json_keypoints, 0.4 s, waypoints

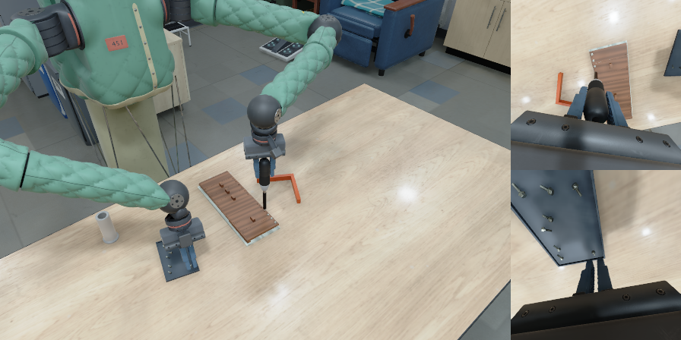R 780 -199 792, 36 -9 -93, 24 97 0, 7. L 749 94 945, 0 0 -100, -50 -86 0, 32. Base. Camera 1422 -450 1693, -61 46 -65, 62 78 -2
{"right": {"points": [736.4, -188.3, 903.1, 776.3, -212.2, 791.6, 782.9, -185.7, 791.6]}, "left": {"points": [749.6, 94.0, 1065.2, 735.9, 71.2, 945.3, 762.3, 116.5, 945.1]}, "base": [0.0, 0.0, 0.000]}

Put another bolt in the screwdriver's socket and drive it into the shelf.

{"right": {"points": [736.5, -188.5, 903.1, 776.2, -213.1, 791.6, 783.2, -185.2, 791.6]}, "left": {"points": [749.8, 94.0, 1059.5, 744.3, 85.2, 939.6, 754.4, 102.4, 939.5]}, "base": [0.0, -0.1, 0.000]}
